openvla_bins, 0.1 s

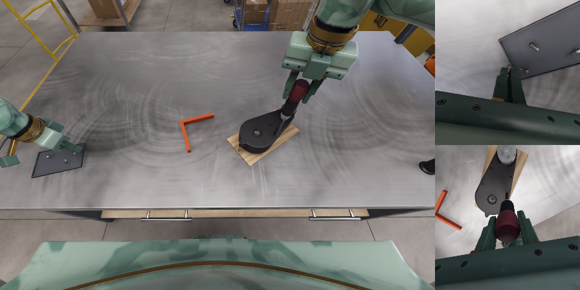R 185 -118 396, 0 50 87, 94 29 -17, 34. L -459 11 547, 13 38 92, -91 -32 26, 4. Base. Head 0 60. Camera 1282, 0 -50 -87

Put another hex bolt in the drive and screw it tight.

128 128 128 128 128 128 57 142 127 127 136 137 136 14 128 128 128 128 128
